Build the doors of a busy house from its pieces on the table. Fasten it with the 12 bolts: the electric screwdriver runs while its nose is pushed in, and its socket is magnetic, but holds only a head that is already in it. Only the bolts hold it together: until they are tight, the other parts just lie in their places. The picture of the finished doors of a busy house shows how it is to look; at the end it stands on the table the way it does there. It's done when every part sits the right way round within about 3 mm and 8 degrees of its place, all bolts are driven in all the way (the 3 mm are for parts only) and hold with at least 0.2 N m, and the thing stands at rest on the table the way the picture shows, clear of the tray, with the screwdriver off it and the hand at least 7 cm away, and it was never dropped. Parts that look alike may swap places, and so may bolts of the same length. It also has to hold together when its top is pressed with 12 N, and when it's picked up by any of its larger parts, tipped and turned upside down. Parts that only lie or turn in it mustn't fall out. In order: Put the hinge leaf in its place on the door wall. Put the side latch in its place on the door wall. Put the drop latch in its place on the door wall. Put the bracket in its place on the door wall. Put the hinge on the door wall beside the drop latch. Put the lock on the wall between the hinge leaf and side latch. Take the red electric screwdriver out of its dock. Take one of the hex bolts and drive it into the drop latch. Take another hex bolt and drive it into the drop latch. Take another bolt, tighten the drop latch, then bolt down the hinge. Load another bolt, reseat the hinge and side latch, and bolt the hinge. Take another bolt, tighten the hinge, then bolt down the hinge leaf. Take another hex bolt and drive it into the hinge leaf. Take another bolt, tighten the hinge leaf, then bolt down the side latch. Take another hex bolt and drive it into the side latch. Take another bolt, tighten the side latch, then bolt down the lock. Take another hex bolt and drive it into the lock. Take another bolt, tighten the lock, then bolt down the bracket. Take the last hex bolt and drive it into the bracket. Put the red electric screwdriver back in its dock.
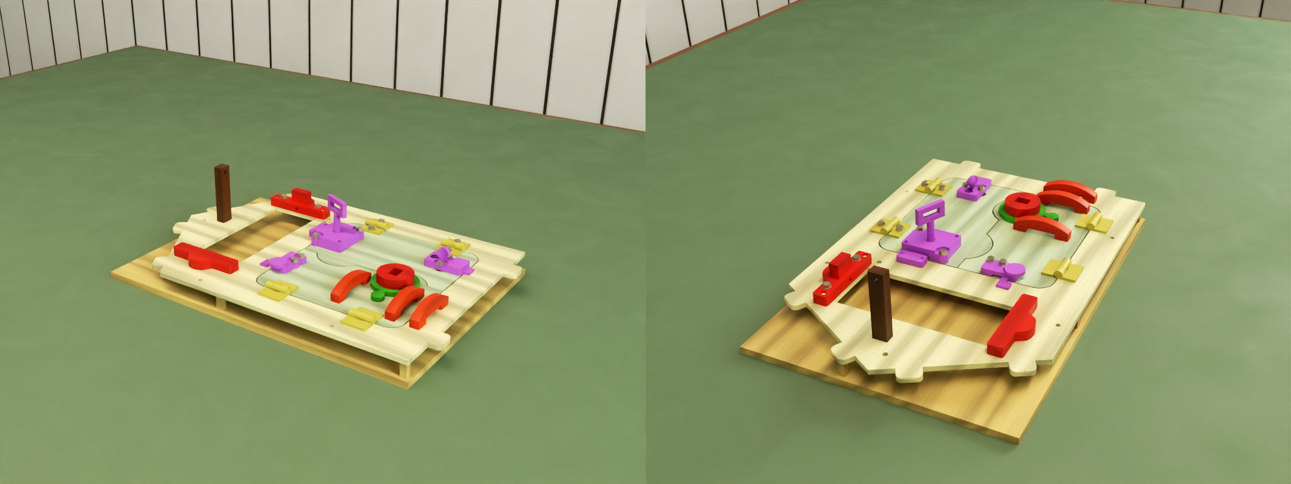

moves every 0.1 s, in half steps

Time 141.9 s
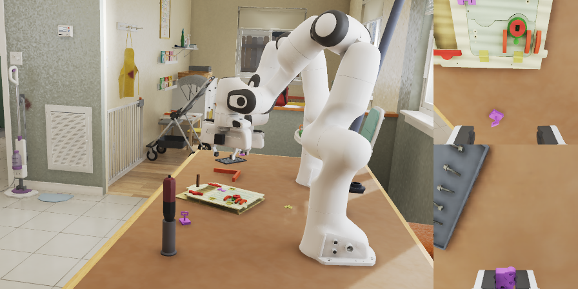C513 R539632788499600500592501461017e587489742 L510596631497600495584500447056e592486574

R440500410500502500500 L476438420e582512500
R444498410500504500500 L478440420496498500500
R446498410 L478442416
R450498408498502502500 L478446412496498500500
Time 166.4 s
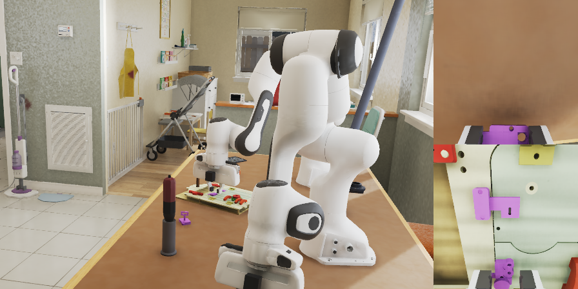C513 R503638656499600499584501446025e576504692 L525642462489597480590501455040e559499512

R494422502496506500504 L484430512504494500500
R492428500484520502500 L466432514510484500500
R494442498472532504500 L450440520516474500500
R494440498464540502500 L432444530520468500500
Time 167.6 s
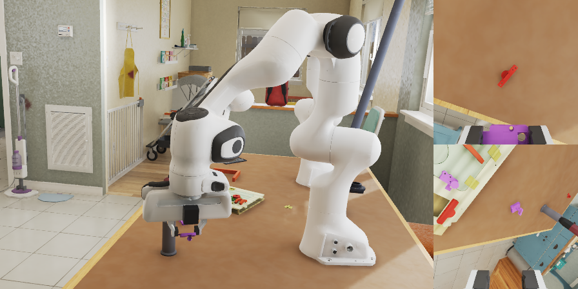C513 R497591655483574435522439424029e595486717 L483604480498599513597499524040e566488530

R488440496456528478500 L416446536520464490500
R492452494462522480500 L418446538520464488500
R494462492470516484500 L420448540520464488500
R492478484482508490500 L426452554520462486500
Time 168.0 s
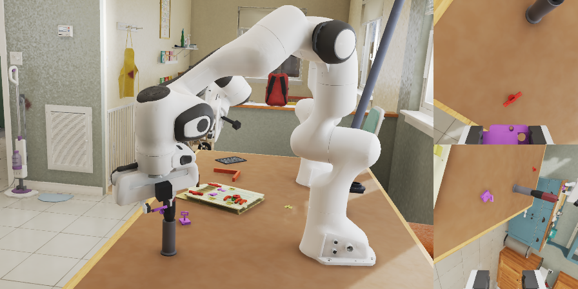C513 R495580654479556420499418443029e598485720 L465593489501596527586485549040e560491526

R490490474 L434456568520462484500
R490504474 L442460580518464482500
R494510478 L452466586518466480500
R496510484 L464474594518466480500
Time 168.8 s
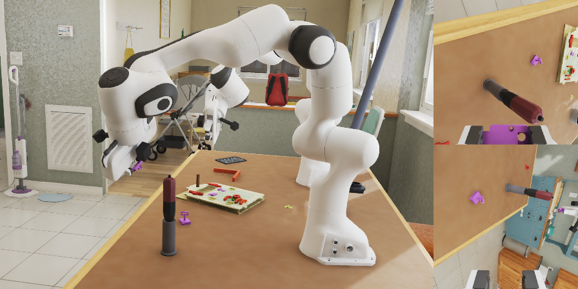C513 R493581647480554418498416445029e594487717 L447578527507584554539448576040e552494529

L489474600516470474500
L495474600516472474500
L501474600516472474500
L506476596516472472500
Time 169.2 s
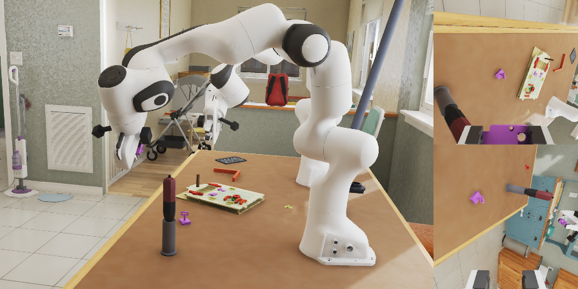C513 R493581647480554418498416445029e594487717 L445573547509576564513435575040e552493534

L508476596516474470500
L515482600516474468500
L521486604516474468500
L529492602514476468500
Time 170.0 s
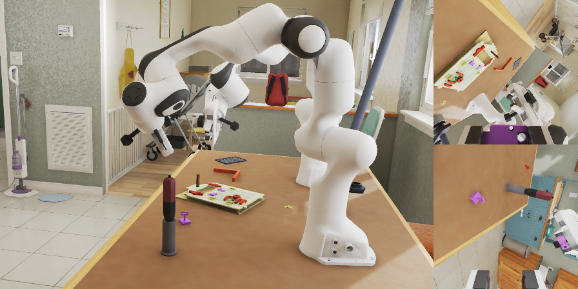C513 R493581647480554418498416445029e594487717 L457570591514552584448432551040e557488545

L560524580514482464500
L558524580512484464500
L556522580512484464500
L554524582512486462500
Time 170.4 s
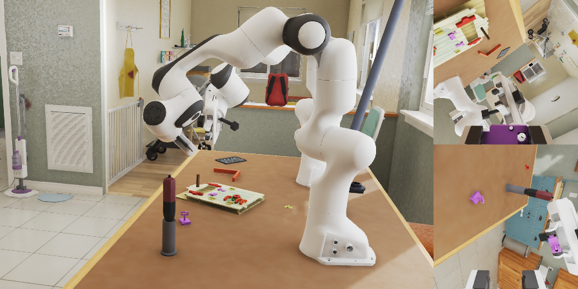C513 R493581647480554418498416445029e594487717 L470575609515539591424445536040e560487550

L552524584512488462500
L548522580512490462500e488504502
L544520574512490466500
L538520564510492470500
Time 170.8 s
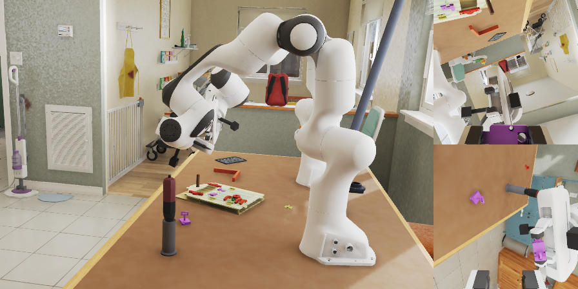C513 R493581647480554418498416445029e594487717 L479579624516527595410464526040e559487551

L534522556508494474500
L530518544506496478500
L526512536506496482500
L520508530504498486500
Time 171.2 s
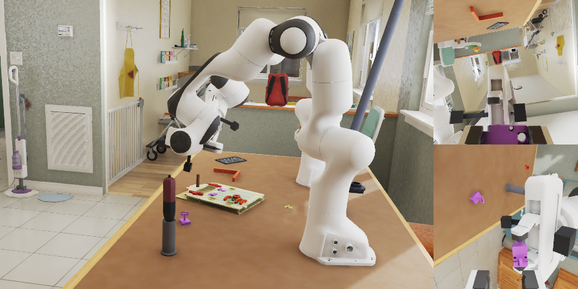C513 R493581647480554418498416445029e594487717 L487584637516518597404482519040e555489552

L514506524504498490500
L510504518502498492500
L510504514502500492500
L508504510
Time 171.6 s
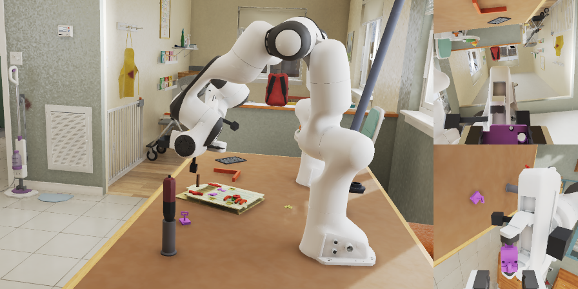C513 R493581647480554418498416445029e594487717 L489585641517515598402489518040e553490552

L504502506502500498500
L502500504500500498500
hold
hold
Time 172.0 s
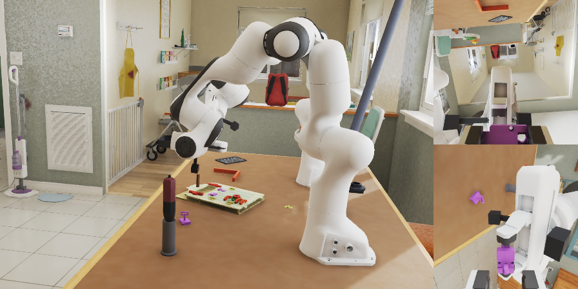C513 R493581647480554418498416445029e594487717 L490585642517514598402490518040e552490552

hold
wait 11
R500500496
R496506486
R494514478
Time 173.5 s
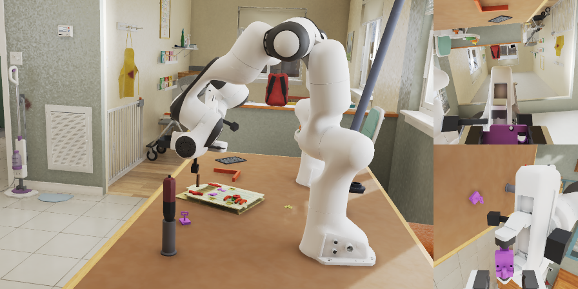C513 R493582645480554418498416445029e593487717 L490585642517514598402490518040e552490552

R496516480
R498510486
R498508490
R498506492
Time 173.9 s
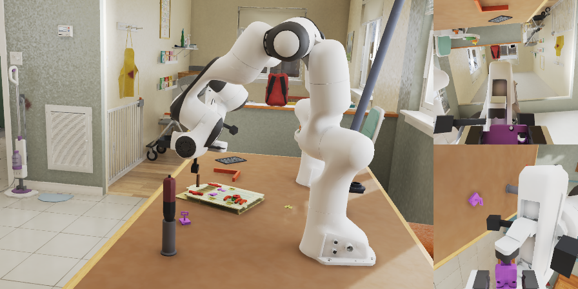C513 R492584642480554418498416445029e591488715 L490585642517514598402490518040e552490552

R498502494
R498500494
R498502494
hold
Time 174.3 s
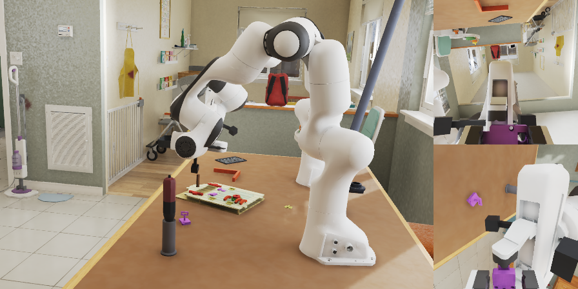C513 R492584641480554418498416445029e590489714 L490585642517514598402490518040e552490552

hold
R500500500500500500471
hold
hold
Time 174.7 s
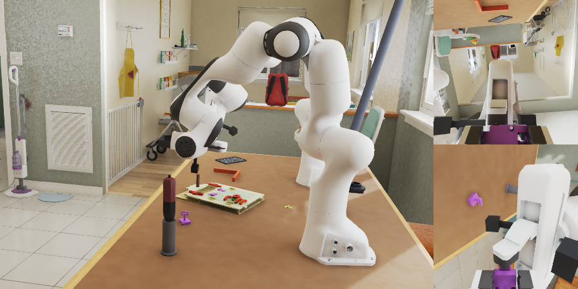C513 R492584641480554419498417445019e590489714 L490585642517514598402490518040e552490552

hold
hold
hold
hold
hold
hold
L500502500
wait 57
L500502500500500500514
L500502500500500500508
hold
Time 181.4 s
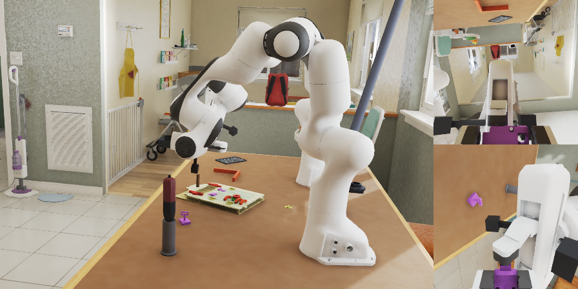C513 R492584640480554418498416445019e590489714 L490585642517514598402490518053e552490552

hold
hold
hold
hold
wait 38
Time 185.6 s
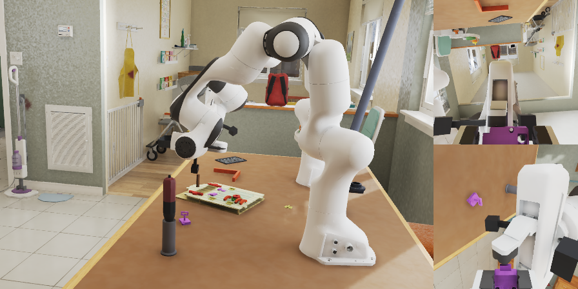C513 R492584641480554418498416445019e590489714 L490585642517514598402490518048e552490552

L500498492
L496494476
L494486456498500500475
L494476444496500502500
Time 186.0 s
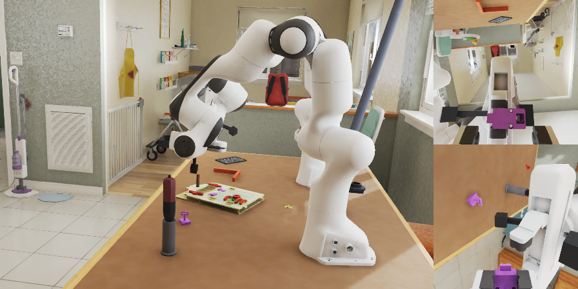C513 R492584641480554418498416445019e590489714 L489583635517515597402490518047e555489552

R504504502502502498500 L494470434492500504500
R514512504506502496500 L496472422484500506500
R526524506514504492500 L498480410478502506500
R536534508520506488500 L502490402476502508500
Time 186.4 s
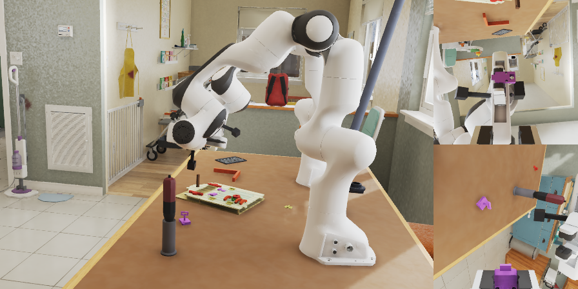C513 R496588642480561423492421440019e591488714 L488578617516528595403488519023e569484557

R548546512526508484500 L501498398476502508500
R556556516532510480500 L501500396476504506500
R562564518536512478500 L501500396476504506500e524498516
R566570518540516480500 L499500394476502506500
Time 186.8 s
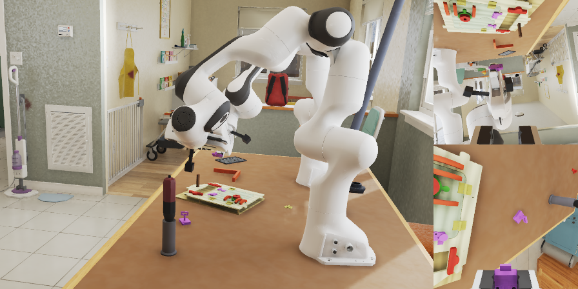C513 R508601646485580441476440424019e594488712 L489578595515545588404486523023e577483561

R570572518542516480500 L497500396476502506500
R574572516542516480500 L497502394478502506500
R572570518542518482500e506506474 L495502396476504508500
R570568516540518486500 L495502398476504506500
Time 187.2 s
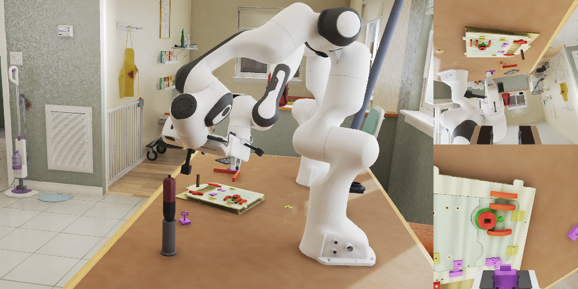C513 R522614649492594467460467415019e595488708 L488578575513558580405486526023e579483561

R564562516538516488500 L493502400476502506500
R556556516536516488500e504510466 L493502396478502506500
R544548516532514490500 L493502394476504506500
R538544514524510494500 L493504392476504506500
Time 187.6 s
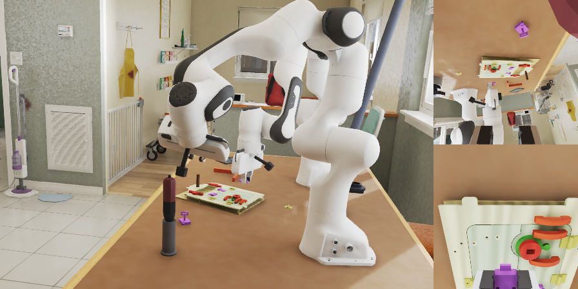C513 R535627653498600497447496416019e596490701 L487579550511573568406486531023e578483558

R530542510516506496500 L493504394476502506500
R522540506 L493504396476502506500
R512536502 L493502398476504506500
R504530500 L498506402474504506500
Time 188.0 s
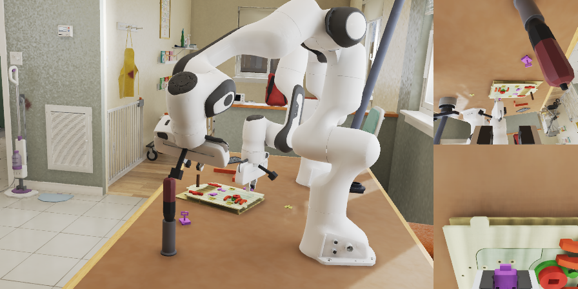C513 R539635654500600502445501416019e594494695 L486579530509582556407487534023e576483553

R500522500 L498518404474502506500
R500516500 L496532406474502506500
R500510500 L496552410474504506500
L498570422472504506500
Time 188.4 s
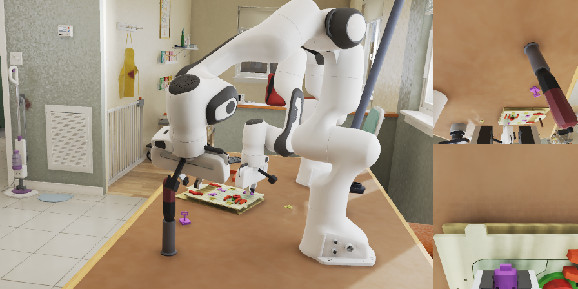C513 R539639654500600502445501416019e592496692 L486588508506592538408490539023e573484547

R500500500500502500500 L500582432474504506500
L498584440474504506500
R500500500 L496586444474502506500
L492586444474502506500
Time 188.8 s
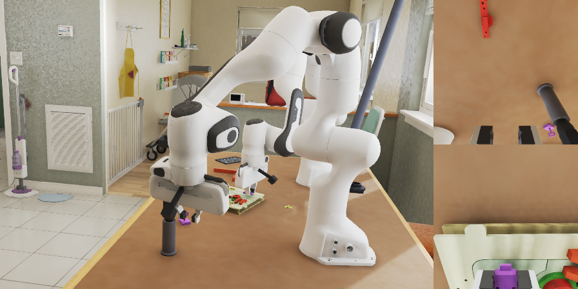C513 R539639654500600502445501417019e592496692 L486606495504598521410495542023e567486538

L494588446476504506500e470524434
L498584450476504506500
L502576454476502506500
L500566464478504506500
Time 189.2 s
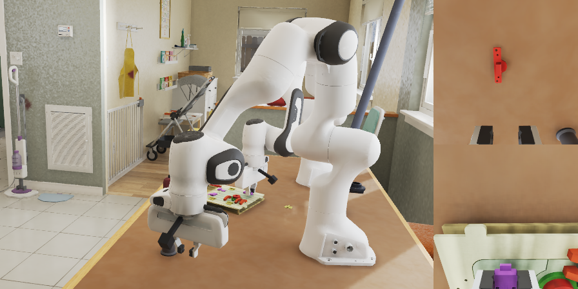C513 R539639654500600502445501417019e592496692 L485621485501600506411499545023e561491525

L500558474484502504500
L498548480
L498540486
L498532494498502502500
